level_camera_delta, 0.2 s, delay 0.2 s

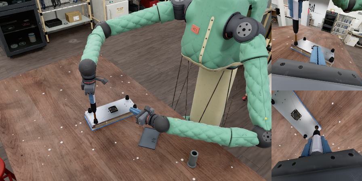R -241 837 981, 0 100 0, 6 0 -100, 29. L -20 910 971, -75 13 65, 65 0 76, 2. Base. Camera 1061, 0 62 78, 100 0 0

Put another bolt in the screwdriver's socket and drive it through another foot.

R517455501500500500490 L500499501500500500498 B500500500
